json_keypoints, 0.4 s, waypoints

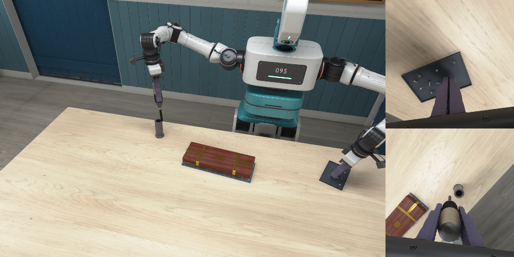R 296 -526 252, 1 8 -100, -88 -48 -5, 37. L 387 288 31, -14 -21 -97, 79 -61 2, 2. Base. Camera 1331 -130 938, -76 -17 -62, -22 97 0
{"right": {"points": [294.9, -534.8, 371.6, 321.5, -512.0, 253.3, 271.5, -539.4, 250.6]}, "left": {"points": [403.5, 313.6, 147.2, 395.2, 281.8, 31.3, 378.2, 295.0, 30.9]}, "base": [0.0, 0.0, 0.000]}

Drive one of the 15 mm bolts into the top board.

{"right": {"points": [367.2, -477.7, 326.0, 378.8, -438.5, 212.7, 361.5, -448.1, 209.4]}, "left": {"points": [390.1, 272.8, 175.2, 402.2, 225.6, 65.1, 391.2, 241.2, 59.0]}, "base": [-0.1, 0.0, 0.000]}
